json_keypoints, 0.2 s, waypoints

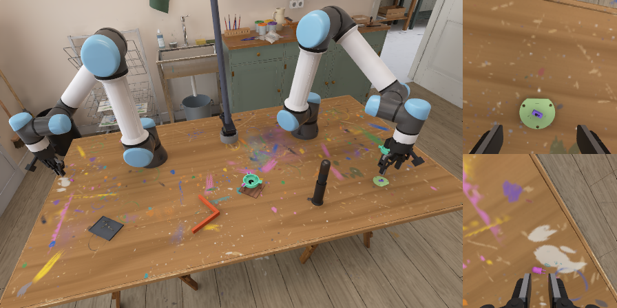R 142 -823 89, -5 4 -100, -54 -84 -1, 19. L 533 567 102, 1 -1 -100, 18 -98 1, 76. Camera 1172 -193 853, -77 13 -63, 21 98 -6
{"right": {"points": [147.4, -827.7, 208.9, 152.4, -806.8, 89.2, 131.1, -839.7, 89.0]}, "left": {"points": [531.6, 568.6, 222.1, 541.1, 519.7, 102.8, 524.1, 614.5, 101.5]}}

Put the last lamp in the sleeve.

{"right": {"points": [145.2, -819.9, 201.0, 145.0, -798.3, 81.3, 134.2, -835.9, 80.9]}}
